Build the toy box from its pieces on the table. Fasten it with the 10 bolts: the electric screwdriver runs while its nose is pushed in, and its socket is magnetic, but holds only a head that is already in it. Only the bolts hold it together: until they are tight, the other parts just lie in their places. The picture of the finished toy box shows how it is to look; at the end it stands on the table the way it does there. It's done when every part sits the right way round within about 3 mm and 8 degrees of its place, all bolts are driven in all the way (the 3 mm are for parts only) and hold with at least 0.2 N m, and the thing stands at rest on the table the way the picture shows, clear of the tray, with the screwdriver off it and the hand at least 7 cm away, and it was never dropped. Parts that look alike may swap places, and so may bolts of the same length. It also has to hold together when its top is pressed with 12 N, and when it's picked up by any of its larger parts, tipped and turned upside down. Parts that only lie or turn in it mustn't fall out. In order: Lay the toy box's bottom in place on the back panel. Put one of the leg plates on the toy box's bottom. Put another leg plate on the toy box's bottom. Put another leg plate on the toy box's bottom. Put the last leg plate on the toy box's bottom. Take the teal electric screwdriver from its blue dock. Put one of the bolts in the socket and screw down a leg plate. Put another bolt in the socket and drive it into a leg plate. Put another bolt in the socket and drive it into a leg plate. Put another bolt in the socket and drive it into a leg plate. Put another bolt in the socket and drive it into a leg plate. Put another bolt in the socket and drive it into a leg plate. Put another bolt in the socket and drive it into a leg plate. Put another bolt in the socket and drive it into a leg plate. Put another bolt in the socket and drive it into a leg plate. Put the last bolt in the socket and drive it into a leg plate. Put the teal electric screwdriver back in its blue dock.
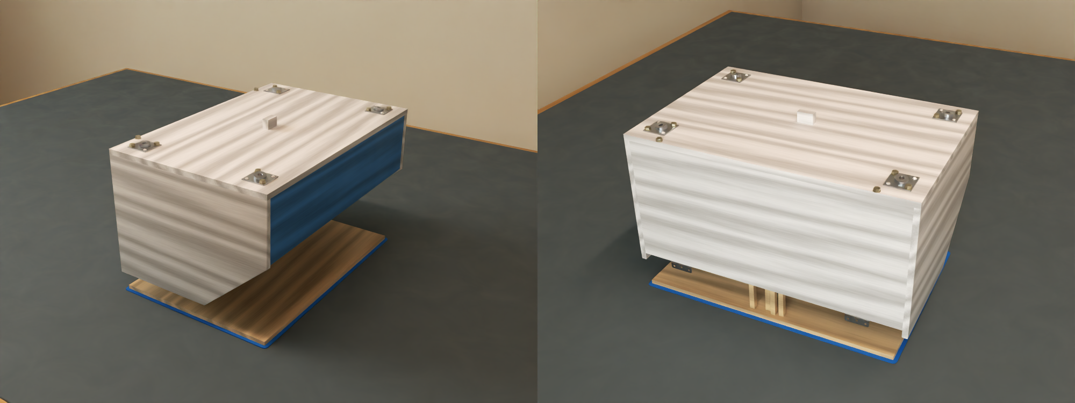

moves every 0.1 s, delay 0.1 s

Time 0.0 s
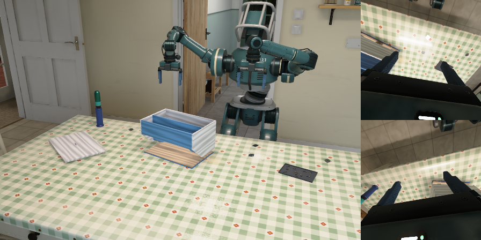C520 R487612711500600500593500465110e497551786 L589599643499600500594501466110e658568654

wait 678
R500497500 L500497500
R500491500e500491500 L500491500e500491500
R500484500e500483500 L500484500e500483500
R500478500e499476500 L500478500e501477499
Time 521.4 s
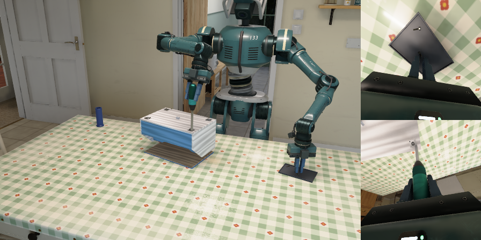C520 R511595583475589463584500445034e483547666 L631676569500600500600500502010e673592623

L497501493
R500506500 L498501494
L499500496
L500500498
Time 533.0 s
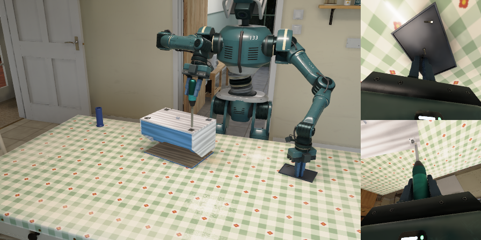C520 R511591583476590463584500445034e483545666 L631679566500600500598500521010e669594622

L501500500500500500507
L500500500500500500497
L499500500500500500497
hold
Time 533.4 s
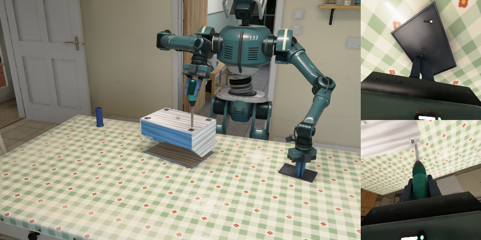C520 R511591583476590463584500445034e483545666 L631679566500600500598500521002e669594622

hold
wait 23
R500498500
R501496501 L500497501
R503493501 L500492501
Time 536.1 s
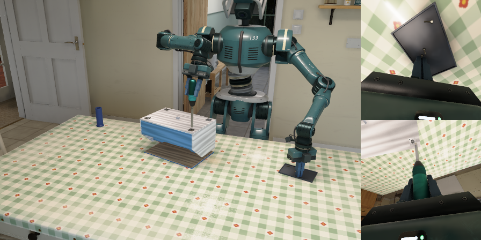C520 R511590583476590463584500445034e483545666 L631679566500600500598500521002e669593622

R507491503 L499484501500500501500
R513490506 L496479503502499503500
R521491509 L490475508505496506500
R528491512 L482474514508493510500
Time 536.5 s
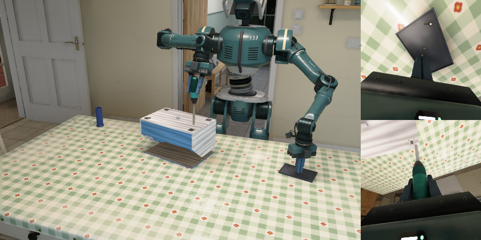C520 R515587585476590463584500445034e484543665 L629671567497600502597502523002e673590622

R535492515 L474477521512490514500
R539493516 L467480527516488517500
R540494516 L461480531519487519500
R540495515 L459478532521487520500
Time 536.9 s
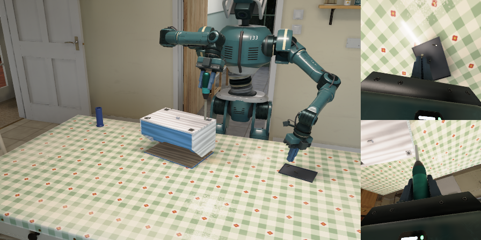C520 R530584591476590462584500445034e489540662 L617661577474595518590517539002e675591624

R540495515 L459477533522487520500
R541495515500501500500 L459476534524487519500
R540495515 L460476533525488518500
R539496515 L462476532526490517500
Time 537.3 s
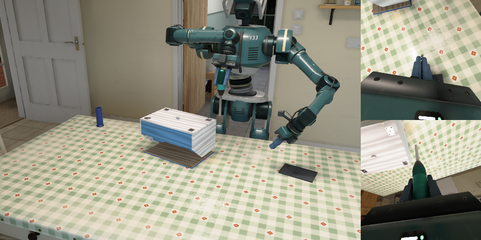C520 R548582598476590463583500445034e499538657 L599651591444573539574523563002e675596627

R537496515 L464474531526491516500
R535496514 L465473529525493515500
R532499513 L468474526523495514500
R528502511 L472475522521496512500
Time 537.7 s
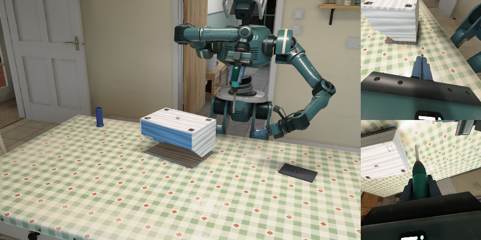C520 R563581604476589463583499445034e509536653 L584639603425540553561512578002e672603630

R521505508 L479477517517497509500
R516505505 L485480513512498507500
R511504503 L491486509508499504500
R507502502 L495492505505499502500
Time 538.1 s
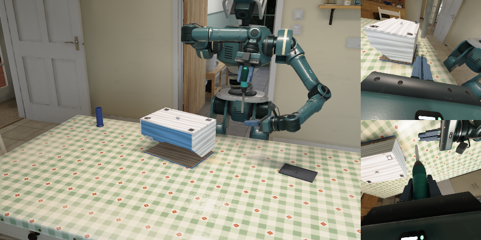C520 R572583607476590463583499445034e515536651 L575630610419518556557501582002e670606633

L498496502
R500500501 L499499501500500501500
L500500500
hold
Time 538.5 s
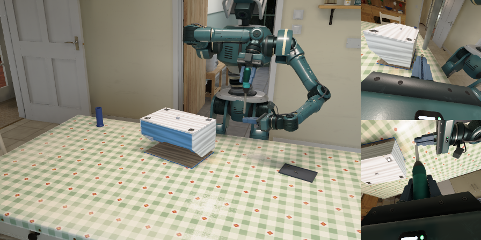C520 R573584607476590463583499445034e515536651 L575628611419515556557500582002e670607633

hold
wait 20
L500498500
L500496500
L500494500500499500500
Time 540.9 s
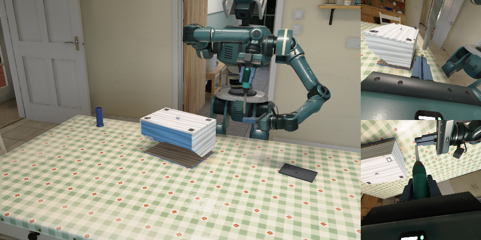C520 R573584607476590463583499445034e515536651 L575628611419515556557500582002e670607633

L500494500
L500494500500499500500
L500494500500499500500
L500495500
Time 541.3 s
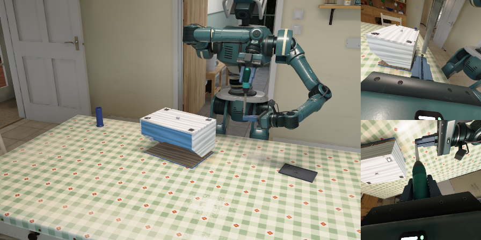C520 R573584607476590463583499445034e515536651 L575625610418515555556500583002e672606633

L500496500
L500497499
hold
hold
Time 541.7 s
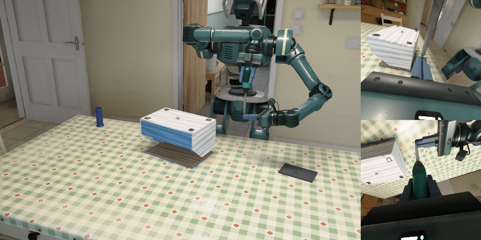C520 R573583607476589462583499445034e515536651 L575624610418515555556500583002e672605633

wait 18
L500500500
hold
L501500501
L501499501
L500499500
hold
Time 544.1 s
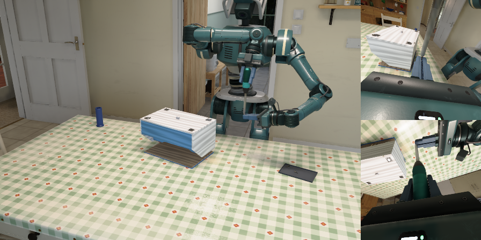C520 R573584607476589463583499445034e515536651 L575624610418515555556500583002e672605633

L500501500
hold
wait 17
L500501500500500500508
hold
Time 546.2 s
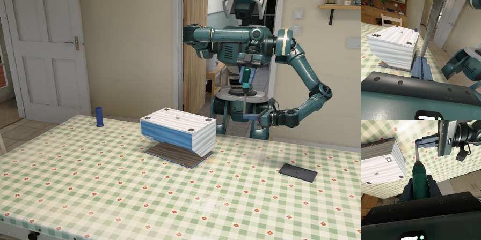C520 R573584607476590463583499445034e515536651 L575624610418515555556500583002e672606633

hold
hold
L501499500
L503499498
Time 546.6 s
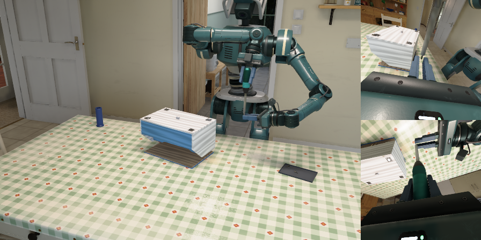C520 R573584607476590463583499445034e515536651 L575624610418515555556500583010e672606633

L506499496499500499500
R499497501 L512500492498500498500
R497495501 L519504487496500496500
R490493500 L526512482491501491500
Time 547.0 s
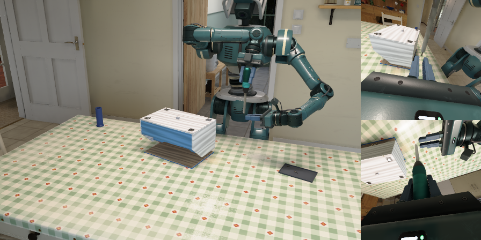C520 R573583607476590463583499445034e514536651 L580625607418519554556501583010e674603632

R482494499 L530520478487501486500
R470495495 L533527476482502482500
R461497491 L535531475479503479500
R456499487 L537531473478503477500
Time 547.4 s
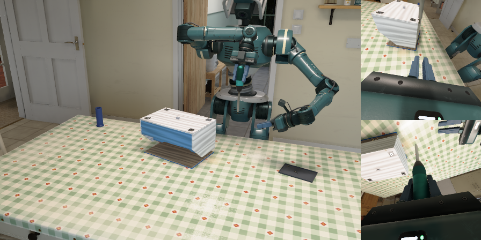C520 R561581605476590463583499445034e505536654 L594636597429551548559507581010e679596629

R454501486 L538531471478504476500
R452501486 L539531471478505476500
R451501486 L540531470479505476500
R451500486 L538530471480505476500
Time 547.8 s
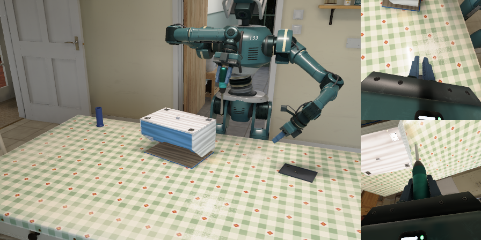C520 R540582599476590463583499445034e491538661 L610649585456585530567509574010e681590626

R453500486 L536528472481505476500
R456502486 L533527476483505478500
R459504487500499500500 L529528480486505481500
R466507489 L523528484489504485500
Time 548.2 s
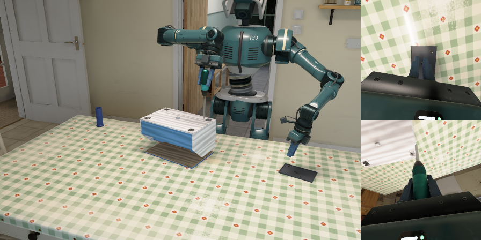C520 R521583593476590463584499445034e482541668 L625662574487599509574504567010e679589624

R472509492 L517528488491503489500
R479512494 L512526492494502493500
R484513497 L508524495497501495500
R492511498 L503517498
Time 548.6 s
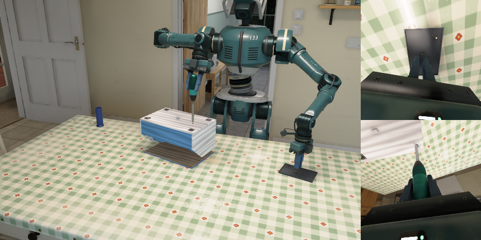C520 R511588590476590463584499445034e479544670 L630673570500600500577500564010e675592624

R497507499 L501511500
R500503500
hold
hold
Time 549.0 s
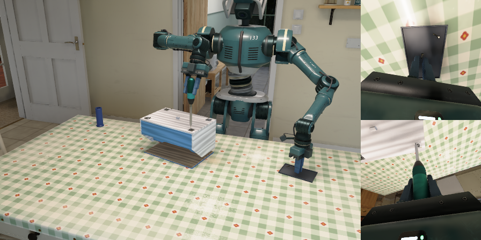C520 R510590590476590463584499445034e478545670 L631676570500600500577500564010e674593624

hold
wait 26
R500500500
R499502500
R500503501
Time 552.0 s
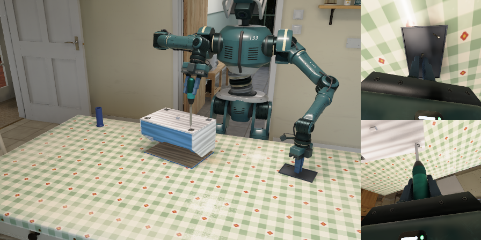C520 R510591590476590463584499445034e478545670 L631676570500600500577500564010e674593624

R500503501
hold
R500500501
hold
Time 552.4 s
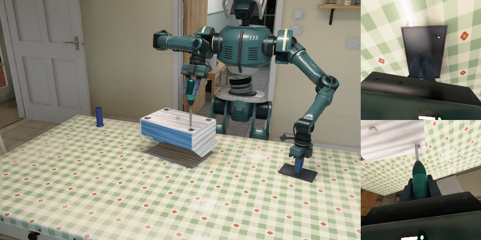C520 R510592590476590463584500445034e478546671 L631676570500600500577500564010e674593624

R501500500
hold
R500501500
R499502500
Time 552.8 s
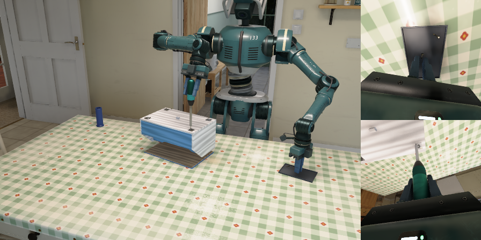C520 R510592590476590463584500445034e478546671 L631676570500600500577500564010e674593624

R500502500
R500502500
R500502501
R500503501
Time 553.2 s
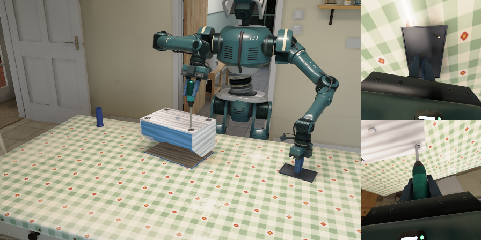C520 R510594590476590463584499445034e478547671 L631676570500600500577500564010e674593624

R500503501
R500499500
hold
hold
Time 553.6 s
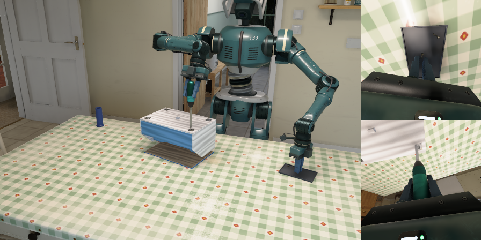C520 R510594590476590462584499445034e478547671 L631676570500600500577500564010e674593624

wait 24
R500500501
R501502501 L500502500
R500504501 L501504500
R500506500 L501506500
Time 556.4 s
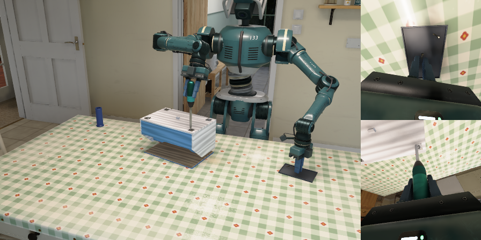C520 R510594590476589462584499445034e478547671 L631677570500600500577500564010e674593624

R500506500 L500506500
R500506500 L500504500
L500503500
hold
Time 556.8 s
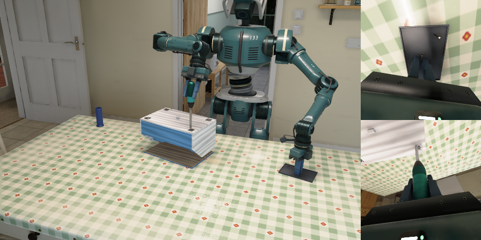C520 R510595590476589462584499445034e478547671 L631679571500600500577500564010e673594624

R500505500501500500500
L500501500500500500497
R500506500
hold
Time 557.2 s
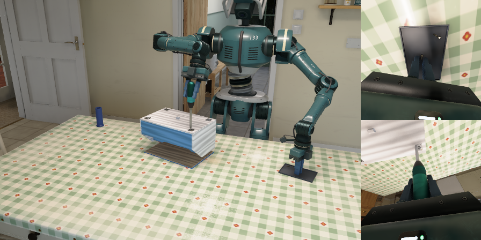C520 R510595590476589462584500446034e478547670 L631679571500600500577500564004e674594624

L500501500500500500497
hold
hold
hold
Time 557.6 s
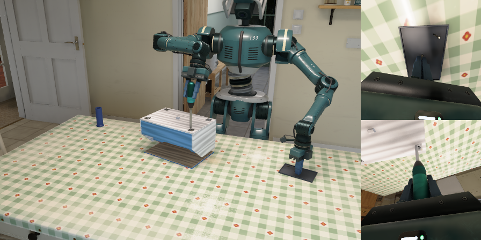C520 R510595590476589462584500446034e478547670 L631679571500600499577500564002e674594624

R499506500
L500501500501500500507
hold
hold
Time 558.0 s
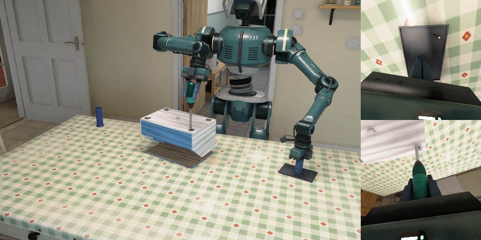C520 R510595590476589462584499446034e478548671 L631679571500600500577500564002e673594624

hold
hold
hold
hold
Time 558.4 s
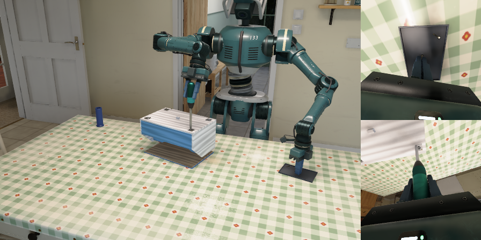C520 R510595590476589462584499446034e478548671 L631679571500600500577500564002e673594624

hold
R500505500
hold
hold
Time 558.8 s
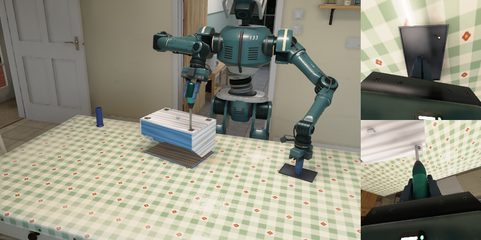C520 R510595590476589462584500446034e478548670 L631679571500600500577500564002e673594624

hold
hold
R500505500
hold
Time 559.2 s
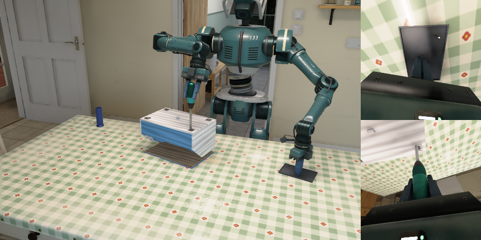C520 R510595590476589462584500446034e478548670 L631679571500600500577500564002e673594624

R500505500
hold
R499505500
hold
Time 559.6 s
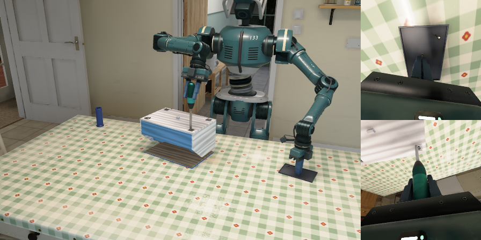C520 R510596590476589462584500446034e478548670 L631679571500600500577500564002e673594624

R500506500
hold
hold
hold
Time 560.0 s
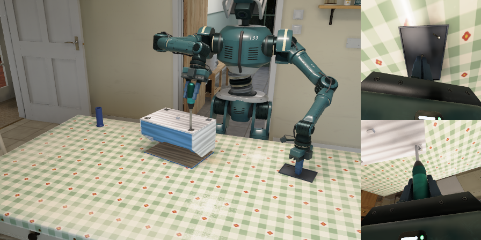C520 R510596590476589462584500446034e478548670 L631679571500600500577500564002e673594624

hold
hold
hold
hold
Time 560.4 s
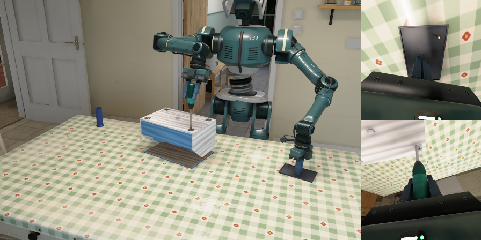C520 R510596590476589462584500446034e478548670 L631679571500600500577500564002e673594624

hold
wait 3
R500504500
R500502500
R500500500
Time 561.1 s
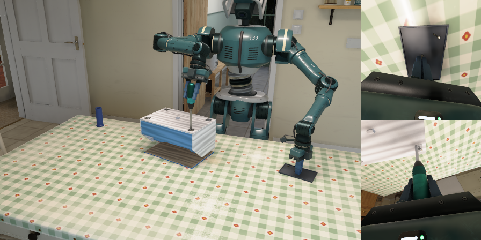C520 R510596590476589462584500446034e478548670 L631679571500600500577500564002e673594624

R500498500
R500496500
R500492500
R500488500
